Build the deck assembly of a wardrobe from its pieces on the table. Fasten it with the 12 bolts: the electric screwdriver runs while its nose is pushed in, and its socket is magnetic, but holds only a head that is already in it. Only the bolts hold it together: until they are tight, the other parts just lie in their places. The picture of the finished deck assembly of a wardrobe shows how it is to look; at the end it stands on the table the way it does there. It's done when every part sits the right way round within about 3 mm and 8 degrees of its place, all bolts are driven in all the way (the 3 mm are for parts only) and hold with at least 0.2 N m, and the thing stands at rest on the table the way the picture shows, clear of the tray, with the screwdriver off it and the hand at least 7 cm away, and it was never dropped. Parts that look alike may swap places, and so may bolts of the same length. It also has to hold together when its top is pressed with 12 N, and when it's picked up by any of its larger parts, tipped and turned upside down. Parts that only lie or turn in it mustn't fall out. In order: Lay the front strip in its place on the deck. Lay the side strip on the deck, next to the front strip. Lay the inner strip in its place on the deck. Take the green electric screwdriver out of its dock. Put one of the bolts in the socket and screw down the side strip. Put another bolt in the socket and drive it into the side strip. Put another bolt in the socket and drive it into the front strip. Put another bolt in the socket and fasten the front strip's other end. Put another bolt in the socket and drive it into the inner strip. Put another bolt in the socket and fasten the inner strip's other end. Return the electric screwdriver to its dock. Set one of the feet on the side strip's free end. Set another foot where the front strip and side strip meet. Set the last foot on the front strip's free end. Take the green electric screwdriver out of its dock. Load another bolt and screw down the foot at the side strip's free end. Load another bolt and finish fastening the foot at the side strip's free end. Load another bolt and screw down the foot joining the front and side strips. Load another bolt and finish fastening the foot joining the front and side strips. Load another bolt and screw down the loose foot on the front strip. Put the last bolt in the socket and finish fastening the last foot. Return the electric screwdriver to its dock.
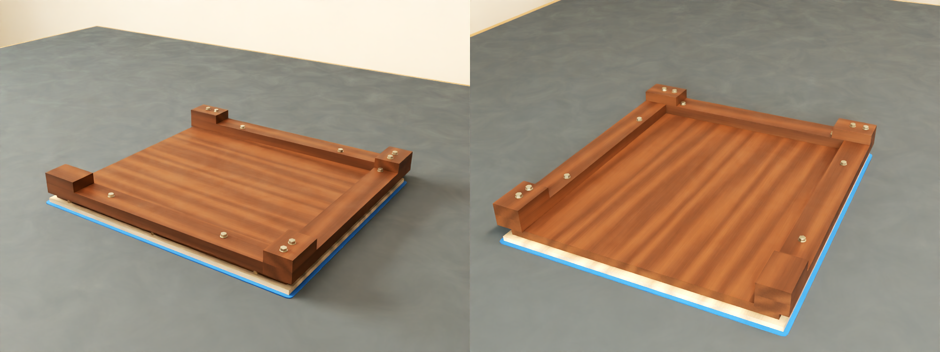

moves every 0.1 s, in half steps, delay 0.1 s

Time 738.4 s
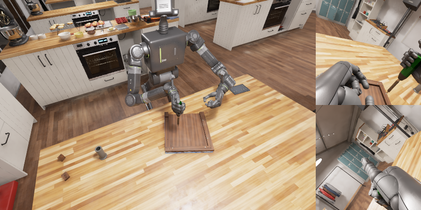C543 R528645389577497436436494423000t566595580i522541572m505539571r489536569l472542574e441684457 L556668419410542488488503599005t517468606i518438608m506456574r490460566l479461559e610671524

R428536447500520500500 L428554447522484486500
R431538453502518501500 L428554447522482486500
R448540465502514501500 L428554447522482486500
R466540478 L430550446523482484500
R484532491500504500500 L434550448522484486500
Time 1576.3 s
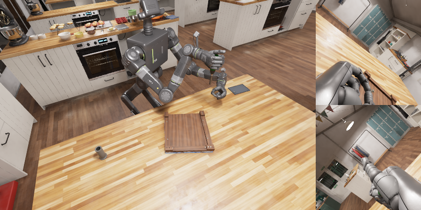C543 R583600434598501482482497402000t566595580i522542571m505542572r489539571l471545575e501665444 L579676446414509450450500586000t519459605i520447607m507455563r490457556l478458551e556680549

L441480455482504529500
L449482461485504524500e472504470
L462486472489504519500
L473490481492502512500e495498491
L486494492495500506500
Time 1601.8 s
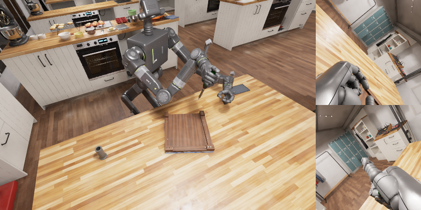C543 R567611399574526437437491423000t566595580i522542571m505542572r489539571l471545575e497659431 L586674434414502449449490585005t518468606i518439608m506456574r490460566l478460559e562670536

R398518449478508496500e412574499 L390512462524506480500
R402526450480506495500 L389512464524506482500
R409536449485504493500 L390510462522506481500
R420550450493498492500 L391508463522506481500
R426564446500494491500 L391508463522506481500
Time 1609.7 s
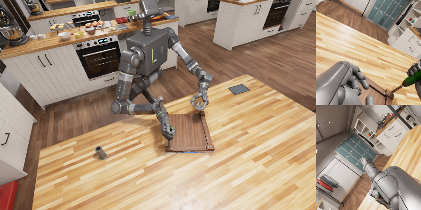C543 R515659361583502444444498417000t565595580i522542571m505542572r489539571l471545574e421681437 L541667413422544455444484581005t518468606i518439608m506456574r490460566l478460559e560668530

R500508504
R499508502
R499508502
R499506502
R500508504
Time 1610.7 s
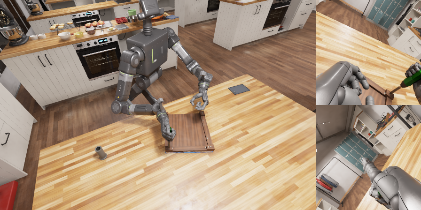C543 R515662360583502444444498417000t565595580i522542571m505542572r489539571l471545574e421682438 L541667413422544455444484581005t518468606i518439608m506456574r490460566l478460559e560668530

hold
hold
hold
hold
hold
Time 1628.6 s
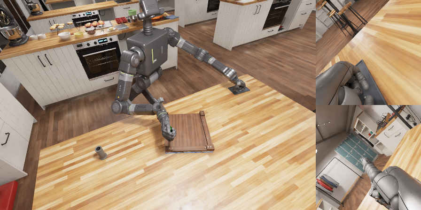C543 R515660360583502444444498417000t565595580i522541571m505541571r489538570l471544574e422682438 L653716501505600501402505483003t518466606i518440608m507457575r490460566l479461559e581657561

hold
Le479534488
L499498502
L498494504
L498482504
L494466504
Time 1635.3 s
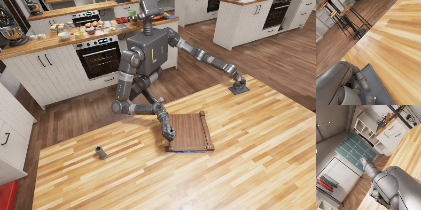C543 R515660360583502444444498417000t565595580i522541571m505541571r489538570l471544574e422682438 L651708501505600501402505482003t518466606i518440608m507457575r490460566l479461559e580660563

L494510508500472500500
L493514510500464500500
L493518510500460500500
L491520509500462500500
L491520509500468500500
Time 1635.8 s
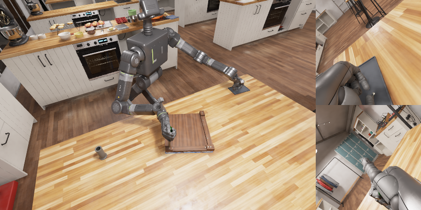C543 R515660360583502444444498417000t565595580i522541571m505541571r489538570l471544574e422682438 L650711503505600502409505458003t518466606i518440608m507457575r490460566l479461559e578661557

L495518506500478500500
L497514505
L499510502
hold
hold
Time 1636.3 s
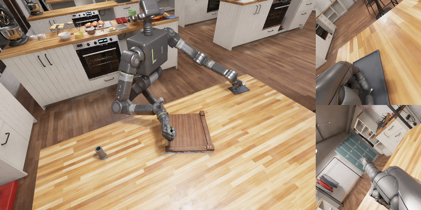C543 R515660360583502444444498417000t565595580i522541571m505541571r489538570l471544574e422682438 L649716503504600503416505447003t518466606i518440608m507457575r490460566l479461559e577661552

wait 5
L498500504
L498502504
L501504503
L501504503
hold
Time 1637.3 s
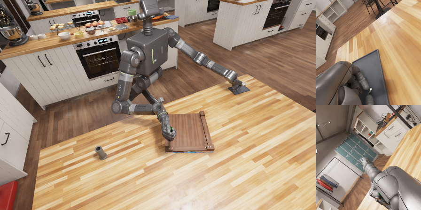C543 R515660360583502444444498417000t565595580i522541571m505541571r489538570l471544574e422682438 L649716503504600503416505447003t518467606i518440608m507457575r490460566l479461559e577661551

Li500501500
Lt500497499i500503499m500500499r500500499l500500499
Lt501495498i501505498m500500497r500500497l500500497
Lt501493497i501506497l501500497
Lt501494497i501505497m500500497r500500497
L499502502t500496498m500500497r500500497l501499498
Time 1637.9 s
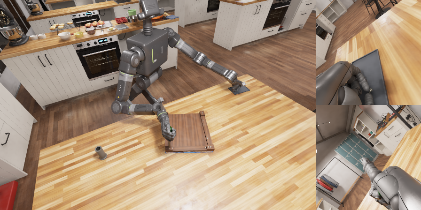C543 R515660360583502444444498417000t565595580i522541571m505541571r489538570l471544574e422682438 L649716503504600503415505447000t518462604i519444606m507457572r490460564l479461557e577661551

L499500502i500503499m500500497r500500497l500500498
L499502502t500498500m500500497r500500497l500500498
Lt500497500m500500497r500500497l500500498
Li500504499m500500497l500499498
Li501504499m500500497r500499497l500499498
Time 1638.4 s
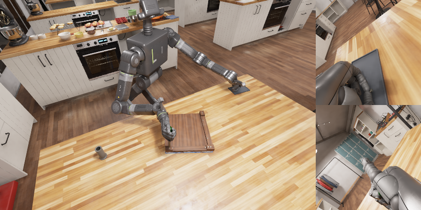C543 R515660360583502444444498417000t565595580i522541571m505541571r489538570l471544574e422682438 L649717503504600503416505447000t518460603i519446606m507456568r490460560l479460554e577661551

Lt500497499m500500497l500499498
L498504504t500496499i501505498
Lm500499498r500499499l500499499
Ll500499499
Lm500499499r499499499
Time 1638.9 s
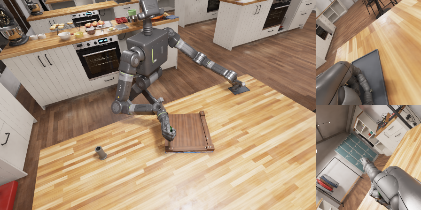C543 R515660360583502444445498417000t565595580i522541571m505541571r489538570l471544574e422682438 L649717503505600503416505447000t518459604i519446606m507456564r490459557l479459552e577661551

Lr499499499
hold
Lr500498499
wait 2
Le460538468
Lt501496499
L496506505
L497502505t501497499i501503498
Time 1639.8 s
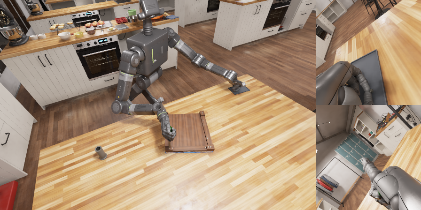C543 R515660360583502444444498417000t565595580i522541571m505541571r489538570l471544574e422682438 L649716503504600502415505447000t518459604i519446606m507455563r490457556l478458551e572665548

L498494504t500499500i500502499m500500502r500501502l500501501
L500482504m500500503r500501503l501501502
L500468504t500498500m500501503r500501503l501501503
L498462504t501497499i501503499
L498466504i501504498l500500501
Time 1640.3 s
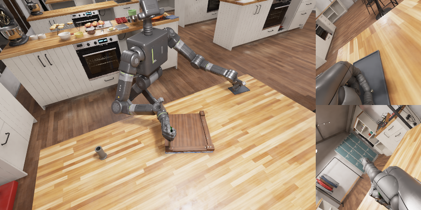C543 R516660360583502444445498417000t565595580i522541571m505541571r489538570l471544574e422682438 L649714503504600503416505447000t518460605i519446607m507456565r490458558l479459553e572666548

L499480502t501496498i501505498m500499499r500500499l500500499
Lt501495497i501506497m500499498r500500498
L499498502r500499498l500499498
Lt501494497m500500498r500499498
Lt500494497
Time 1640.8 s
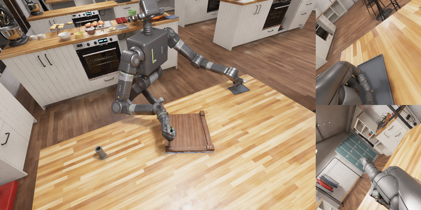C543 R515660360583502444445498417000t565595580i522541571m505541571r489538570l471544574e422682438 L649710503504600503416505447000t519460605i520447607m507455564r490458557l478459552e573665548

hold
hold
hold
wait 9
Lt501494497
hold
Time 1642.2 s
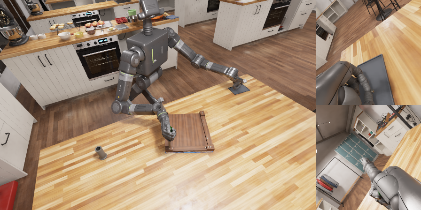C543 R515660360583502444444498417000t565595580i522541571m505541571r489538570l471544574e422682438 L649710504504600503416505447000t518459605i520447607m507455563r490457556l478458551e573665549

hold
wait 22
R498494504 L499496502
R500488504 L497492501498500499500
R504480506 L495484497496502500500
R511470514500498500500 L487480494491504500500
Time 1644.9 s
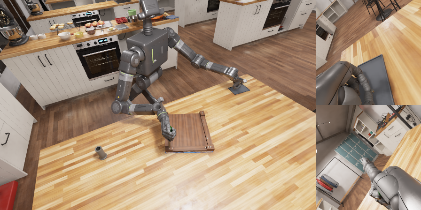C543 R515659360583502444444498417000t565595580i522541571m505541571r489538570l471544574e422682438 L649709503504600502415505447000t519459606i520447607m507455563r490457556l478458551e573665549

R520462524500496500500 L480476486486508502500
R532454537499492502500 L472474480480512504500
R545448547499490502500 L465470475475516506500
R555446558499490502500 L458474472471518506500
R563444569502488501500 L454476466466520506500
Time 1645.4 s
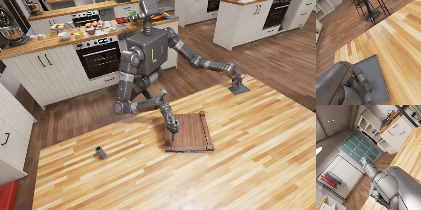C543 R523650367586502449449497414000t565595580i522541571m505541571r489538570l471544574e425681434 L642703498501599488411495455000t519459606i520447607m507455563r490457556l478458551e571669553

R568442573502486501500 L453478463464520507500e484526530
R571442575500486500500 L451476462464520507500
R573444575500486500500 L451476462464522507500
R576446574500486500500 L451476462464522507500
R572446573500486500500 L453476463465522508500
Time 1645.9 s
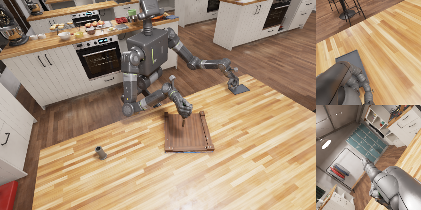C543 R540638385591502458458498409000t565595580i522541571m505541571r489538570l471544574e441682431 L631698488491591460406480474000t519459606i520447607m507455563r490457556l478458551e566675560

R570446572499486502500 L451478462465520508500
R569444576499486502500 L450480460464520506500
R569444576499486502500 L450480460464520506500
R569448576500486500500 L452480460464522506500
R570450574500486500500 L454480461464522507500
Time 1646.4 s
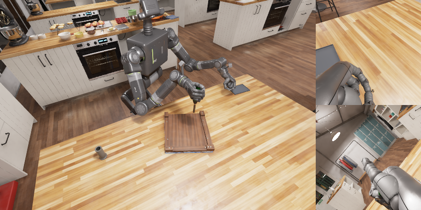C543 R557625402595502468468498405000t565595580i522541570m505541571r489538570l471544574e462681432 L619693478478576439405470497000t519459606i520447607m507455563r490457556l478458551e560681562

R570448574500484500500 L452482460464522507500
R569444576500484500500 L450480460464520507500
R569442576502486501500 L450478460464520507500
R568444573501486503500 L450476460464520506500
R566446572499486502500 L453478459466522506500
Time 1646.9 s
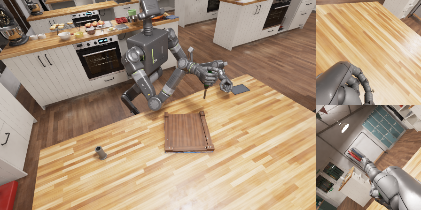C543 R575613420598502479479498402000t565595580i522541570m505541571r489538570l471544574e484675436 L607687467462554425408467523000t519459606i520447607m507455563r490457556l478458551e554685562

R561450568499488502500 L451480458464522506500e491504505
R550454558500490500500 L452480456464522507500e498502508
R542460548500490500500 L450480455464520507500e497502503
R528474535 L450478455465520508500e499500497
R519482522500496500500 L450480455466520506500t502494497e501498494
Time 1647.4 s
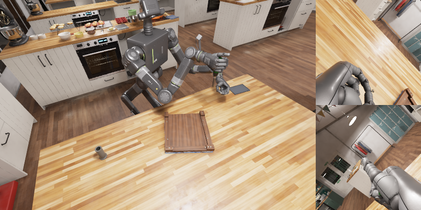C543 R588603434599502488488498401000t565595580i522541570m505541571r489538570l471544574e500666442 L595682457446528421416473548000t519459606i520447607m507455563r490457556l478458551e551687562

R507492510 L452482456464520506500e505496494
L452482456464520506500e506496487
L452482456466520506500e507494479
L451482453465522508500t501494496e501494465
L451482453466520506500
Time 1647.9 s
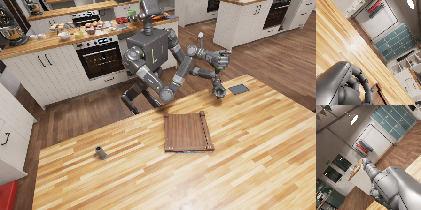C543 R590602436599501489489498401000t565595580i522541570m505541571r489538570l471544574e502664444 L583677446432503427427485567000t520459606i520447607m507455563r490457556l478458551e552686560

R497496501 L454482457468518507500i500505497
L459482464472516505500
L467484472476514504500
L478488481484510501500
L485492489490506502500
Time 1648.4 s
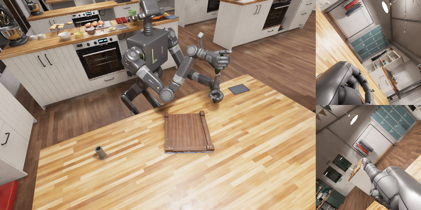C543 R590602436599501489489498401000t565595580i522541570m505541571r489538570l471544574e503664444 L574673438423484439438499579000t520459606i519447607m507455563r490457556l478458551e547685547

L491496496
Lt500494496
L497498501
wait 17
Lt499494496
hold
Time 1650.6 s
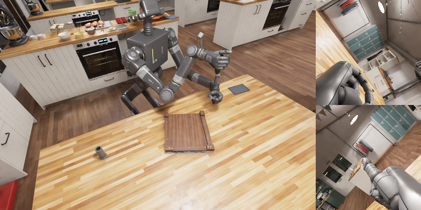C543 R590602436599501489489498401000t565595580i522541570m505541571r489538570l471544574e503664444 L573673437422482441439501580000t520459606i519447607m507455563r490457556l478458551e546685544

hold
hold
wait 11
Li501505498
hold
hold
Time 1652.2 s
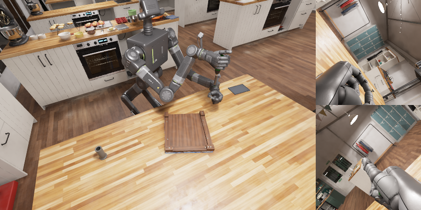C543 R590602436599501489489498401000t565595580i522541570m505541571r489538570l471544574e503664444 L573673437422482441439501580000t519459606i519447607m507455563r490457556l478458551e546685544

Li501505497
hold
hold
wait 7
R496500498499502502500 L500496500498500499500
R495506496499508502500 L500496500495500497500
